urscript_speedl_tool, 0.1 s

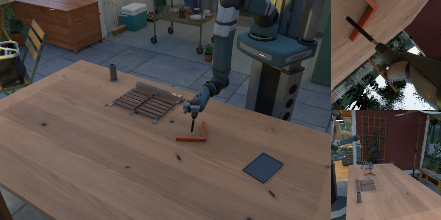R 57 709 1091, -98 2 -18, 18 19 -97, 0, tips 35 64 102, 20 38 67, 6 36 68. Base. Camera 880, -1 55 83, 100 1 0

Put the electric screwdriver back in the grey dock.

speedl(in_tool([0.000, 0.000, 0.000, 0.00, 0.00, 0.00]), a=5)
rq_move(255)
set_thumb([0.000, 0.000, 0.000])
set_index([0.000, 0.000, 0.000])
set_middle([0.000, 0.000, 0.000])
set_base([0.000, 0.000, 0.00])
